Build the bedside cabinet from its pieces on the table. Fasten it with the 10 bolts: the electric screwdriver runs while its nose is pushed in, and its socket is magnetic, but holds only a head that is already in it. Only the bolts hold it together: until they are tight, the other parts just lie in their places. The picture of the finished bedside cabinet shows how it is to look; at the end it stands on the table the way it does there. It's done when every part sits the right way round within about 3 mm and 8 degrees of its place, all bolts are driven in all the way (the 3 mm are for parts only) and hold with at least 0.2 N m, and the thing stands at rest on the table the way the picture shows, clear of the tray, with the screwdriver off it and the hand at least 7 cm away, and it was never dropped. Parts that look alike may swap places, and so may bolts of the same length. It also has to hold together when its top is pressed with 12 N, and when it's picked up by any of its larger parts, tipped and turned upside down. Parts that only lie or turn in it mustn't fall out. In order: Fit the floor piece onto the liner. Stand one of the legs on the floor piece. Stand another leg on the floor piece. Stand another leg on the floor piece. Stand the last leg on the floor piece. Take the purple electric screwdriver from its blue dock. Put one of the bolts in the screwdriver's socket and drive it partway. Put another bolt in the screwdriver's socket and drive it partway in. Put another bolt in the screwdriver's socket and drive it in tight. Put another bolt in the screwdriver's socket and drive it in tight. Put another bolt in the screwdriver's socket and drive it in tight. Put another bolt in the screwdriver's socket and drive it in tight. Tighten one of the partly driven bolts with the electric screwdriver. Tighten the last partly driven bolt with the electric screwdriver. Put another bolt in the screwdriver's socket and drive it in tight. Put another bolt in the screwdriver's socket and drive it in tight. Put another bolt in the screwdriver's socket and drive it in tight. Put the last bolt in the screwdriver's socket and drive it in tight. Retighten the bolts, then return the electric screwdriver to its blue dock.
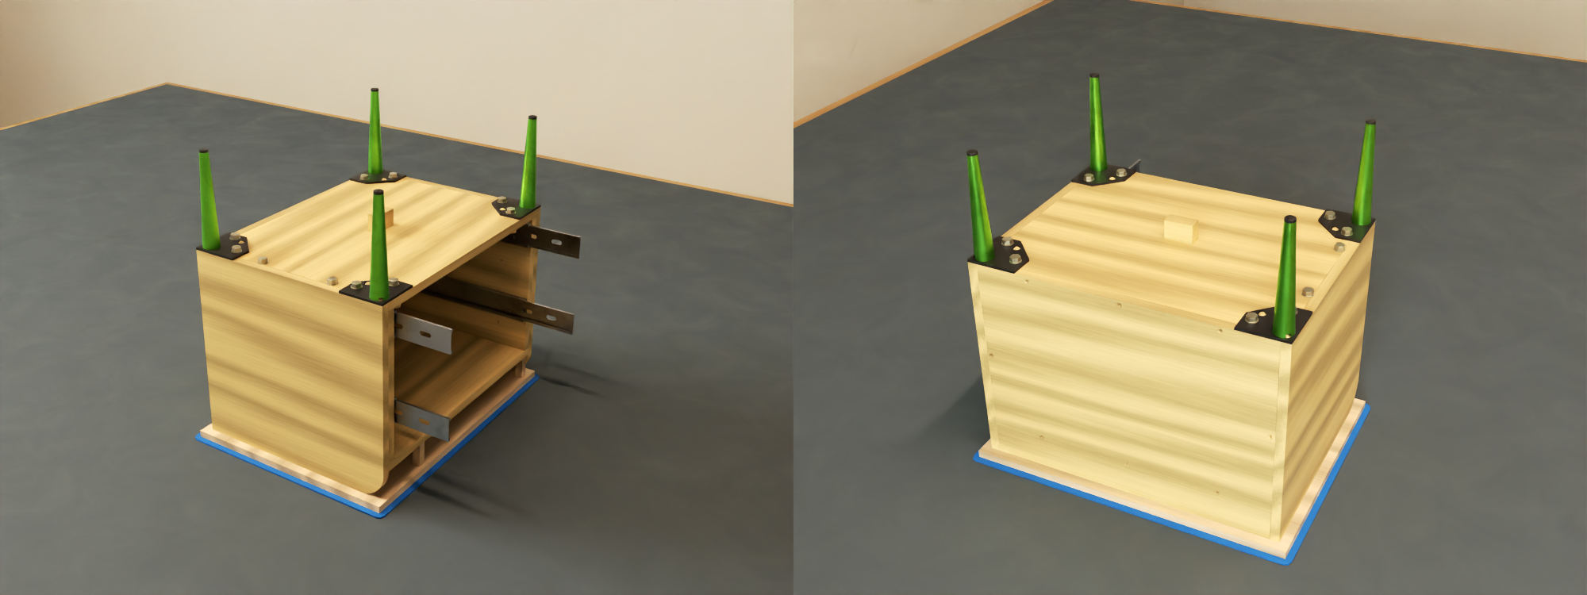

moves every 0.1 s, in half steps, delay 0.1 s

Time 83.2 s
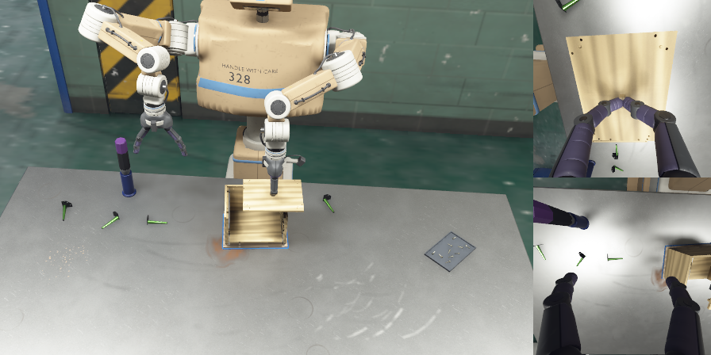C541 R430785600501600501600499492126t500426646i500574647e392695636 L519803580499600507503507400000t500508645i500495645e562710604

B497472501
hold
hold
hold
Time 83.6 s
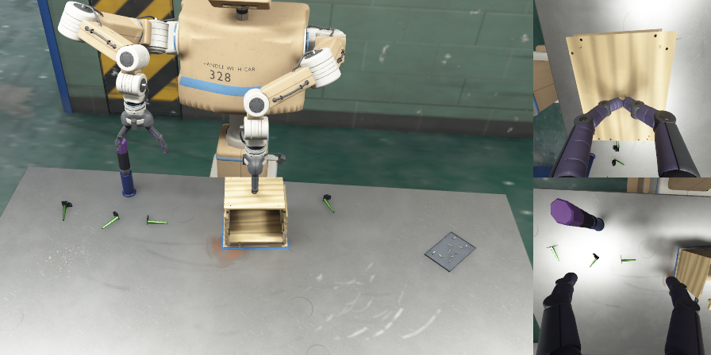C541 R418785602501600501600499493126t500426646i500574647e381695637 L507803582499600507503507400000t500508645i500495645e550710606

hold
hold
hold
hold
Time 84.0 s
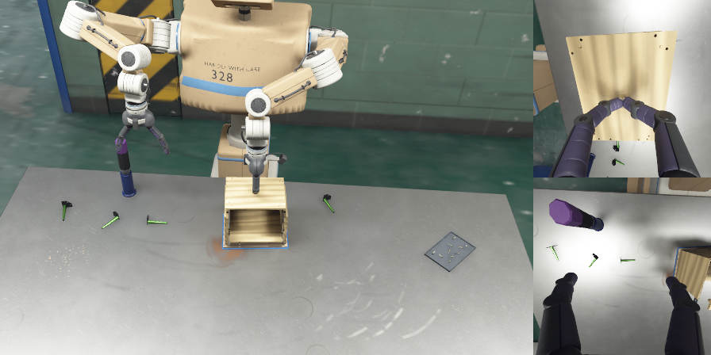C541 R419785602501600501600499493126t500426646i500574647e380695637 L508803582498600507503507400000t500508645i500495645e550710606

hold
hold
hold
hold
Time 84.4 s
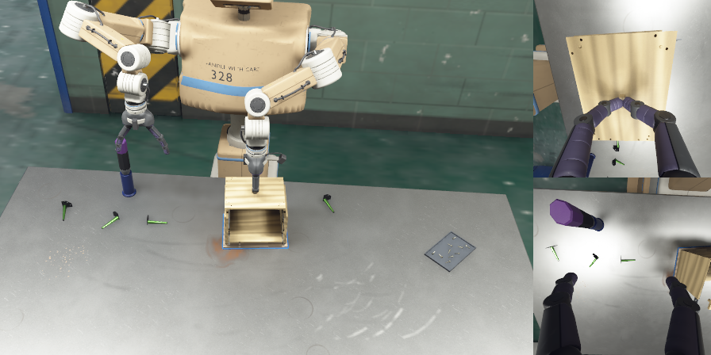C541 R419785602501600501600500493126t500426646i500574647e380695637 L508803582498600507503507400000t500508645i500495645e550710606

hold
hold
hold
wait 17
L506492504500500498500
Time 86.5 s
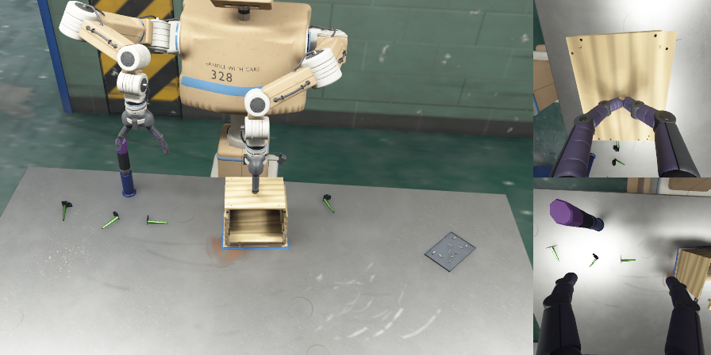C541 R419785602501600501600499493126t500426646i500574647e380695637 L508803582499600507503507400000t500508645i500495645e550710606

L510484503500500496500
L512488503500498492500
L508506504500498492500
L504522504500500494500
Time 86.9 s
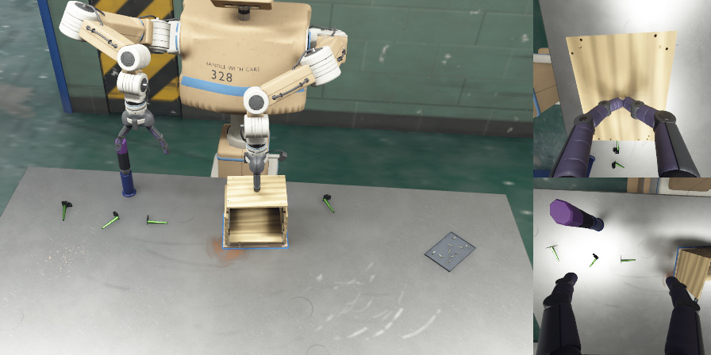C541 R419785602501600501600499493126t500426646i500574647e380695637 L509801582502600507504507400000t500508645i500495645e549709607

L502528502500500494500
L502520502
hold
L502500504498500500500
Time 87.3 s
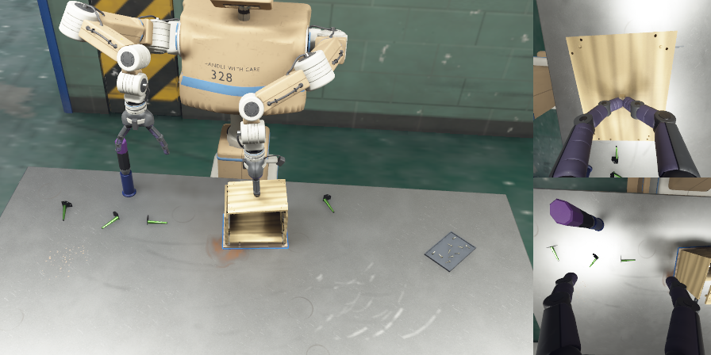C541 R419785602501600501600499493126t500426646i500574647e380695637 L510806582506600507505507400000t500508645i500495645e545712607

hold
hold
hold
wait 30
L504502502
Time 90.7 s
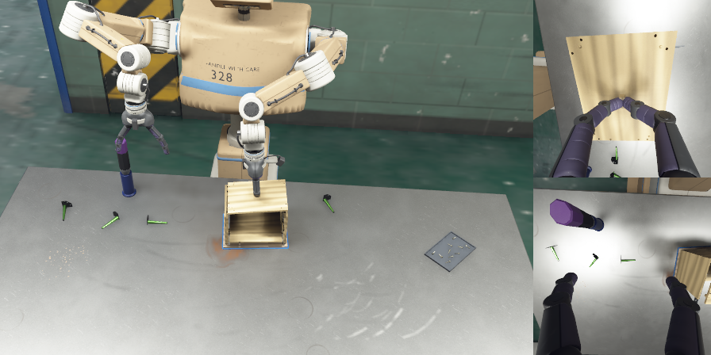C541 R419785602501600501600499493126t500426646i500574647e380695637 L510807582506600506505506400000t500508645i500495645e545712607

L504512504502500500500
L504516504
L502514504502500500500
L502508502
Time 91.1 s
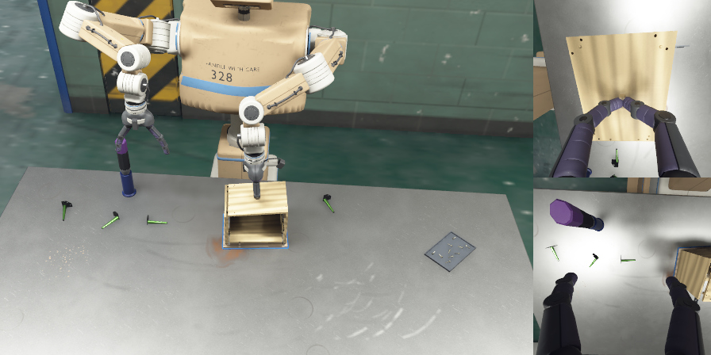C541 R419785602501600501600499493126t500426646i500574647e380695637 L510809583506600508505507400000t500508645i500495645e545714606

L502504504
L502502506
L500500506
L498498504
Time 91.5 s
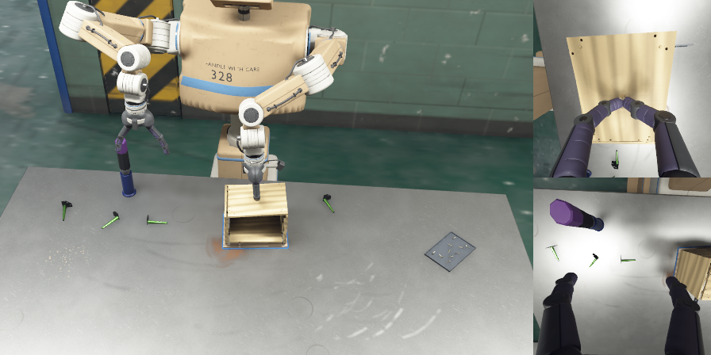C541 R419785602501600501600499493126t500426646i500574647e380695637 L510811583506600508505508400000t500508645i500495645e545715606

L496498502
hold
L498498502
L498498504
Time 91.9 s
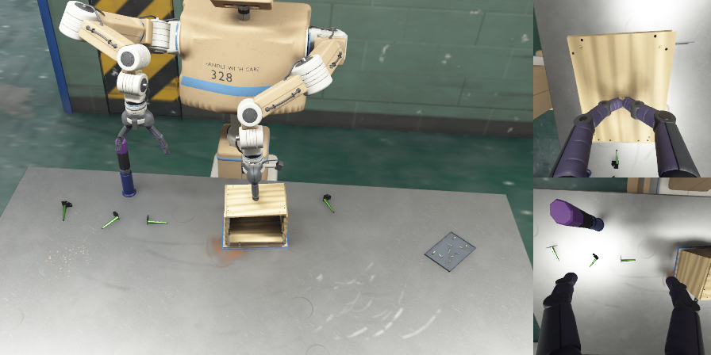C541 R419785602501600501600499493126t500426646i500574647e380695637 L509811583506600508505508400000t500508645i500495645e544716606

L500500504
L502502504500500502500
L502502504500500504500
L502502504500500504500
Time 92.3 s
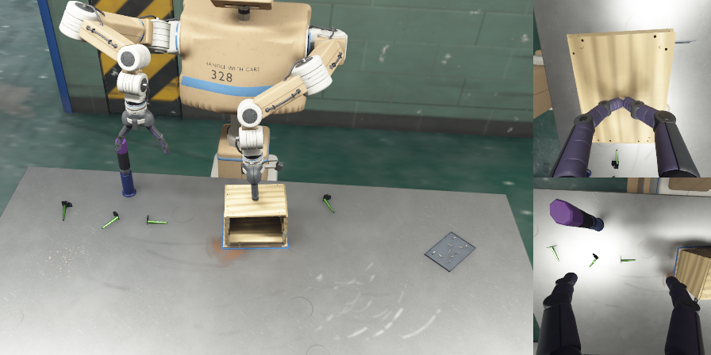C541 R419785602501600501600499493126t500426646i500574647e380695637 L509812583505600508505508400000t500508645i500495645e544716606

L502502504498500506500
L502502504498500506500
L502502504500500506500
L502502504500500504500
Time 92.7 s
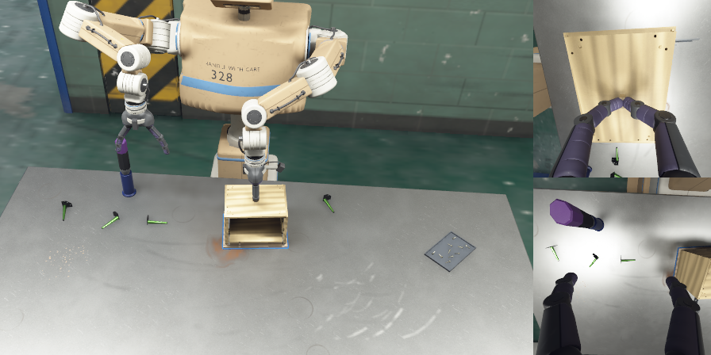C541 R419785602501600501600499493126t500426646i500574647e380695637 L509812583502600507504507400000t500508645i500495645e547716605

hold
hold
hold
hold
hold
hold
hold
L500500504
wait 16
Le506530494
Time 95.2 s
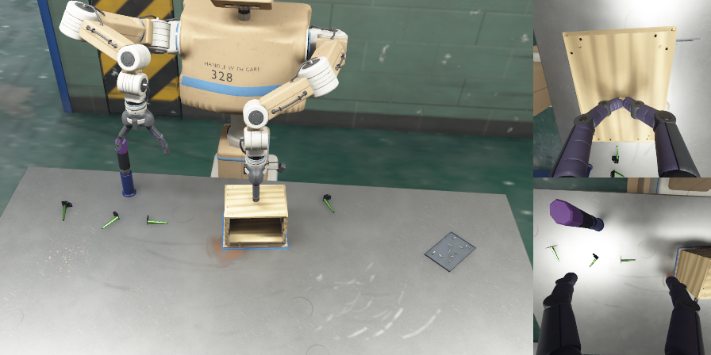C541 R419785602501600501600499493126t500426646i500574647e380695637 L509812583501600508504508400000t500508645i500495645e548716605

hold
L502498504
hold
hold
hold
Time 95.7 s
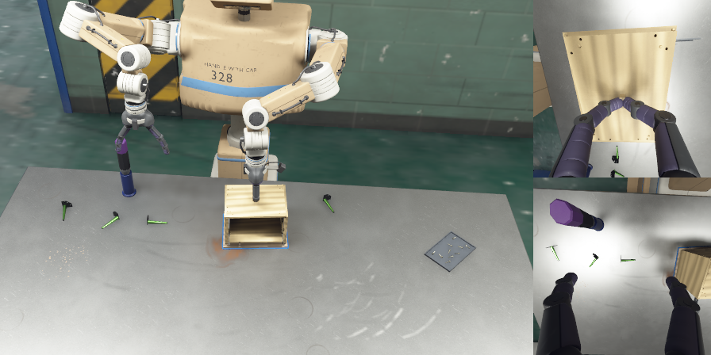C541 R419785602501600501600499493126t500426646i500574647e380696638 L509812583500600508504508400000t500508645i500495645e549720604

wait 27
L500500504
hold
hold
hold
hold
hold
hold
hold
hold
hold
hold
hold
hold
hold
hold
hold
hold
hold
Le502528496
hold
hold
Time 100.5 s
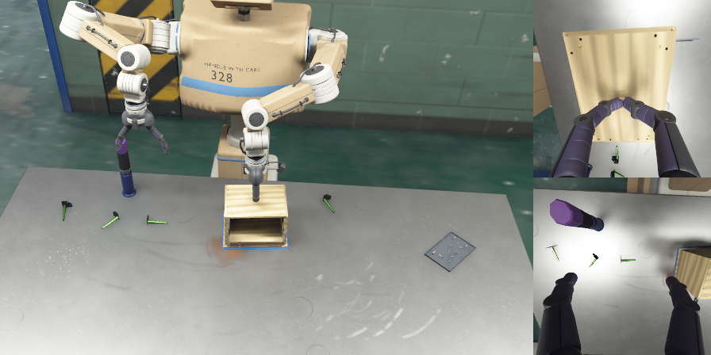C541 R419785602501600501600499493126t500426646i500574647e380696638 L509812583501600508504508400000t500508645i500495645e549721604

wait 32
L500498504
hold
L500500504
hold
hold
hold
hold
hold
L502498504
hold
hold
hold
hold
hold
hold
Le498524498
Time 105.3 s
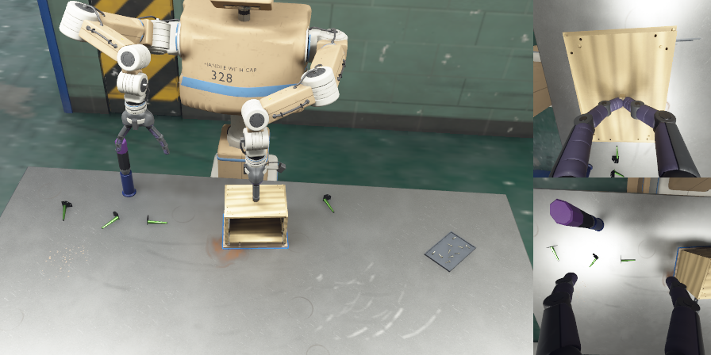C541 R419785602501600501600499493126t500426646i500574647e380696638 L509812583500600508504508400000t500508645i500495645e550723604

hold
L502500504i500533477
Lt500479488
hold
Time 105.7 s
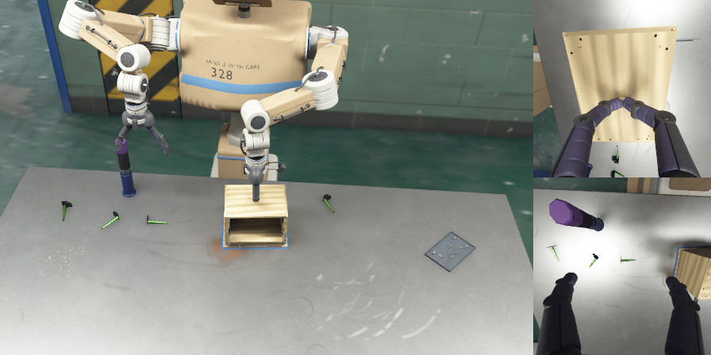C541 R419785602501600501600499493126t500426646i500574647e380694637 L509812583500600508504508400000t500508645i500495645e550726603

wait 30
L500500504
hold
hold
L500498504
hold
hold
L500500504
hold
hold
L502498504
hold
hold
hold
hold
hold
Le496518500
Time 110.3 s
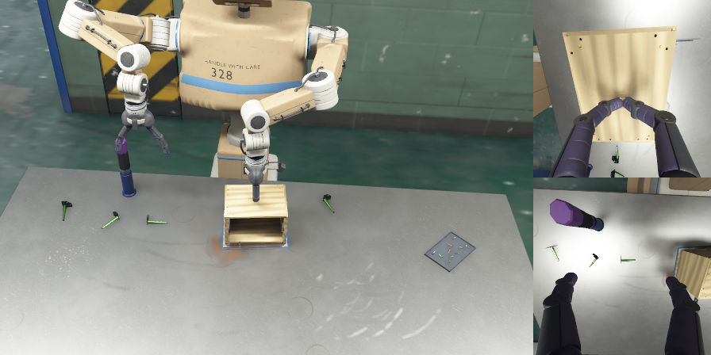C541 R419785602501600501600499493126t500426646i500574647e380694637 L509812583500600508504508400000t500508645i500495645e550726603

hold
hold
hold
hold
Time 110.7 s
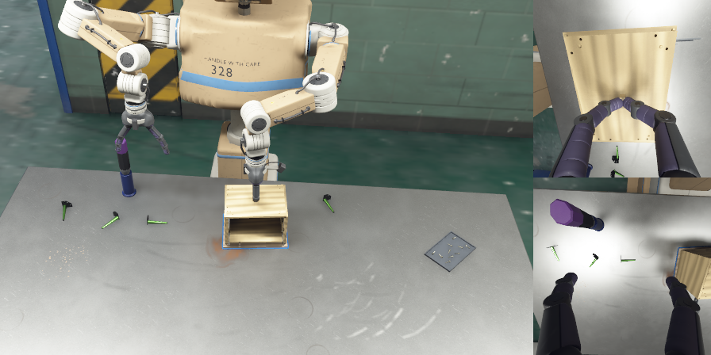C541 R419785602500600501600500493126t500426646i500574647e380693636 L509812583500600508504508400000t500508645i500495645e550728603

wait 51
Li500532478
hold
hold
hold
hold
hold
hold
hold
hold
hold
hold
hold
hold
hold
hold
hold
hold
hold
hold
hold
hold
hold
hold
hold
hold
hold
hold
hold
hold
hold
hold
hold
hold
hold
hold
hold
hold
L502500502
hold
L502500502498500502500
hold
hold
